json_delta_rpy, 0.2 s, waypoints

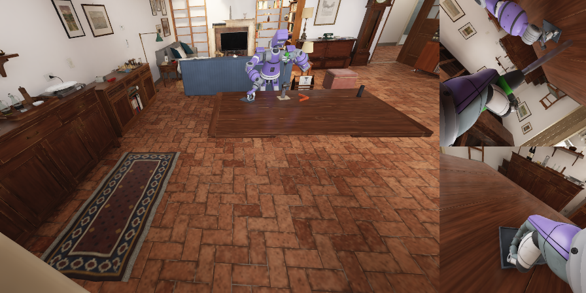R 710 -317 759, 18 6 -98, 39 -92 1, 0, tips 18 41 106, 19 54 107, 6 45 63, -10 43 56. L 696 -5 1151, 96 -26 -10, 27 96 7, 0, tips 14 -39 123, 18 -47 124, 6 -40 76, -10 -38 73. Base. Camera 2652 -482 1571, -80 -9 -59, -7 100 -5

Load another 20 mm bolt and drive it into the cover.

{"right": {"position": {"x": -0.6, "y": 0.4, "z": 20.6}, "rotation": {"roll": 0.3, "pitch": 0.0, "yaw": 0.0}, "thumb": {"thumb_x": 0.1, "thumb_y": 3.9, "thumb_z": -2.0}, "index": {"index_x": 0.0, "index_y": -2.2, "index_z": -1.0}, "middle": {"middle_x": 0.0, "middle_y": 0.1, "middle_z": 0.0}, "ring": {"ring_x": 0.0, "ring_y": -0.7, "ring_z": 0.7}}, "left": {"position": {"x": -14.6, "y": -15.8, "z": 0.7}, "rotation": {"roll": 0.1, "pitch": 0.3, "yaw": 0.0}, "thumb": {"thumb_x": 8.7, "thumb_y": -26.0, "thumb_z": -12.0}, "index": {"index_x": 5.0, "index_y": 24.1, "index_z": -13.0}, "middle": {"middle_x": 0.3, "middle_y": -1.5, "middle_z": -4.0}, "ring": {"ring_x": -0.1, "ring_y": -2.2, "ring_z": -7.3}}, "base": {"forward": 0.0, "left": 0.2, "turn_left": 0.0}}
